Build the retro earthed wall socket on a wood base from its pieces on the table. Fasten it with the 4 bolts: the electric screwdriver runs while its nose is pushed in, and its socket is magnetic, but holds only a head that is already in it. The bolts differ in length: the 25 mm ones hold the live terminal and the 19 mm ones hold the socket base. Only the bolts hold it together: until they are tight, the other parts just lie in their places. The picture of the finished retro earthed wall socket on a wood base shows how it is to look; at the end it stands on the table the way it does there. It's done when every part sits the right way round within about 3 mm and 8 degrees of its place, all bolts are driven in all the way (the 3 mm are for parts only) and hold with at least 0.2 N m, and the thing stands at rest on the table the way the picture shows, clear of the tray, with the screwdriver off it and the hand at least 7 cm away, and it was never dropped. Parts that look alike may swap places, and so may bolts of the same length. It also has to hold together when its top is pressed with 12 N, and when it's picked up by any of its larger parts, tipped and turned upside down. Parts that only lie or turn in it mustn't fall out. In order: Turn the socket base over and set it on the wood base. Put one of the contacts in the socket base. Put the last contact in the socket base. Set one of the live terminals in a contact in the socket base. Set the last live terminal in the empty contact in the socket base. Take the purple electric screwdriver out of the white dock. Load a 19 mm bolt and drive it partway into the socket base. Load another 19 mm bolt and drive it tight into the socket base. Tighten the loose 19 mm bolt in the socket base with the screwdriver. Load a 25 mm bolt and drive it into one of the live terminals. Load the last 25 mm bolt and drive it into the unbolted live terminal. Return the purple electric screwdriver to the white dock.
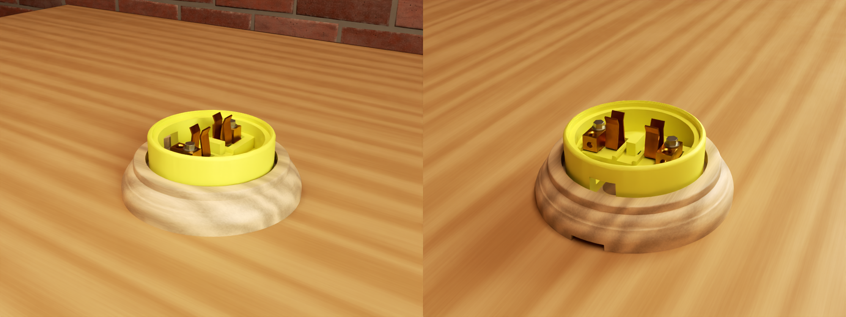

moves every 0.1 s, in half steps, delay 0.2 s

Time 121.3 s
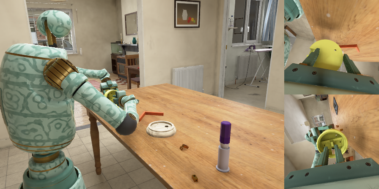C515 R454588566451513586507599489020e481582447 L451591579540560431586501551076e359550628

R488504523
R487504527
R488504523
R491502516
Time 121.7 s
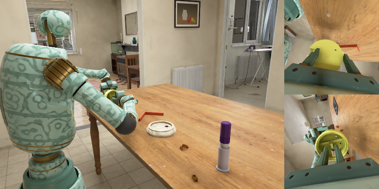C515 R452589571451513586506599489020e480583451 L451591579540560431586501551076e359550628

R494500509
hold
hold
R500500498502500500480
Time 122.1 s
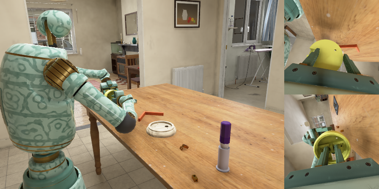C515 R450590573451513586507599489020e479583454 L451591579540560431586501551076e359550628

hold
R498498498500500500500
hold
hold
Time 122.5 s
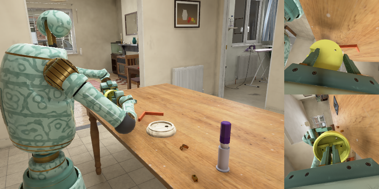C515 R450590573451513586507599489007e479584453 L451591579540560431586501551076e359550628

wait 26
L500498500500498500514
L500498500500498500508
hold
R500498500
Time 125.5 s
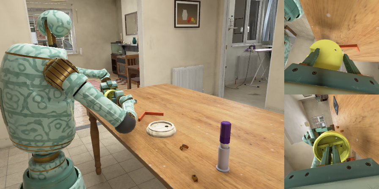C515 R450590573451513586507599489008e479584453 L451591579541560431586501552089e358550628

L498498500
L492490510
L484478524
L478468535
